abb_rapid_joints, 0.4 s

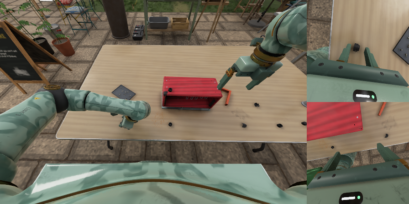R joints 101 69 -87 117 133 -117 87, 421 -331 271, 0 0 -100, 0 -100 0, 110. L joints 72 22 -106 107 109 -141 50, 364 173 42, 10 56 -82, 99 -15 2, 41. Torso joints 322. Base. Head 0 57. Camera 142 0 585, 54 0 -84, 0 -100 0
T_ROB_R: MoveAbsJ [100.9,69.2,-86.5,116.6,133.3,-117.3,87.0], vmax, fine, tool0;
T_ROB_R: g_MoveTo 110.0;
T_ROB_L: MoveAbsJ [71.6,21.7,-105.8,107.2,109.0,-141.2,50.0], vmax, fine, tool0;
T_ROB_L: g_MoveTo 41.3;
Set_torso [322.1];
Set_base [0.0,0.0,0.0];
Set_head [0.0,57.1];

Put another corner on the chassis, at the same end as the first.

T_ROB_L: MoveAbsJ [71.7,21.6,-104.4,107.8,109.2,-139.9,50.3], vmax, fine, tool0;
